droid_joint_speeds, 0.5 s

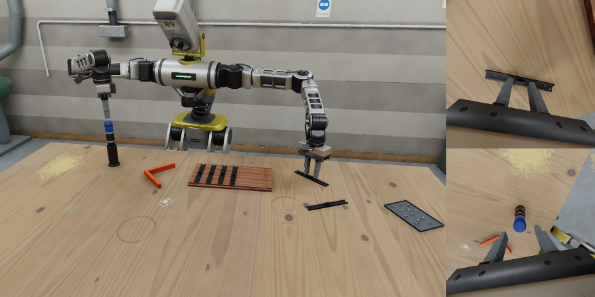R joints 100 48 -81 105 -79 104 111, 422 -205 228, 0 0 -100, -80 -60 0, 56. L joints 77 92 -94 81 -87 73 -47, 321 597 26, 0 0 -100, -58 -82 0, 32. Torso joints 329. Base. Camera 1497 563 623, -88 -24 -40, -26 96 1

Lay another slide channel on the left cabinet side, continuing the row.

[0.00, 0.00, 0.00, 0.00, 0.00, 0.00, 0.00, 0.49, -0.02, -0.01, -0.02, -0.02, 0.01, -0.04, 0.00, 0.71, 0.000, 0.000, 0.000, 0.000]
